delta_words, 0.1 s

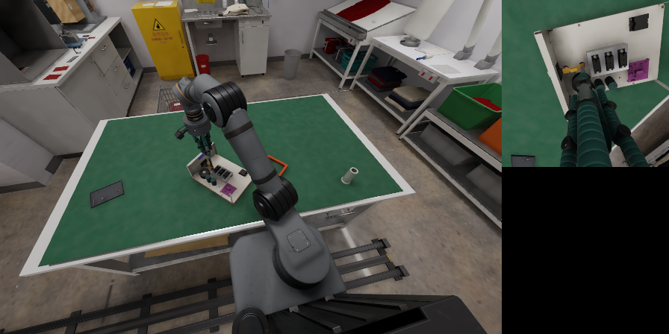R -212 599 548, 1 100 1, 100 -1 -4, 30. Base. Camera 772, 0 80 60, 100 0 0

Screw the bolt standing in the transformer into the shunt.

R right 1 near 1 tipaway 0 close 29 B500500500
